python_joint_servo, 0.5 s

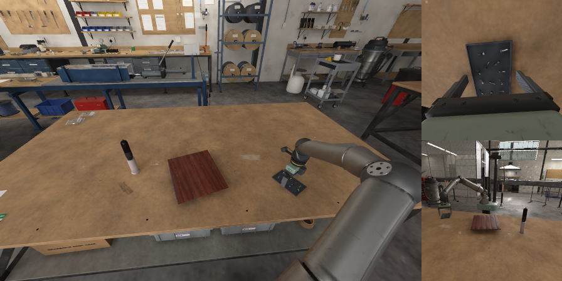R joints 64 57 49 85 -47 61 -33, 533 -331 786, 0 0 -100, 49 -87 0, 110. Torso joints 429. Base. Camera 19 142 1456, 80 -7 -60, -9 -100 0
arm.servo_j([1.114, 0.991, 0.860, 1.489, -0.822, 1.056, -0.571])
arm.gripper.move(0.110)
torso.move(0.429)
base.move(0.000, 0.000, 0.000)

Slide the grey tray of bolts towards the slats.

arm.servo_j([1.107, 1.005, 0.846, 1.492, -0.830, 1.037, -0.565])
